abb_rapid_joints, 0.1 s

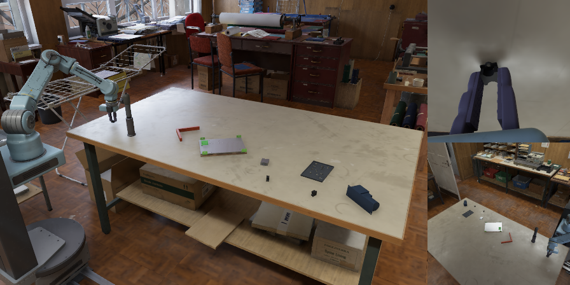R joints -30 57 -59 105 42 66 87, 564 -65 788, 0 0 -100, 32 -95 0, 18. Torso joints 430. Base. Camera -687 -1577 1543, 75 49 -44, 54 -84 -2
MoveAbsJ [-30.3,57.2,-59.3,105.0,42.4,66.1,87.0], vmax, fine, tool0;
g_MoveTo 17.8;
Set_torso [429.5];
Set_base [0.0,0.0,0.0];

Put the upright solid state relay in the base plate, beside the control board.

MoveAbsJ [-29.4,54.2,-59.5,108.6,41.0,64.3,78.9], vmax, fine, tool0;
g_MoveTo 10.0;
Set_base [0.0,0.1,0.0];
